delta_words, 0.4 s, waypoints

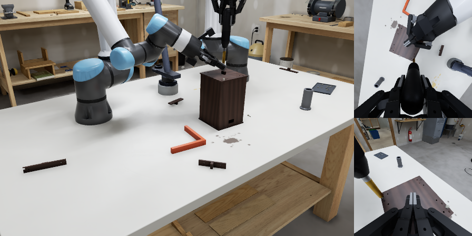R 159 313 1154, 85 53 3, 3 0 -100, 0. L 186 156 1226, 0 100 0, -84 0 54, 33. Camera 544, 0 42 91, 100 0 0

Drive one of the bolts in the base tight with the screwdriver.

R down 4 L down 4 close 9
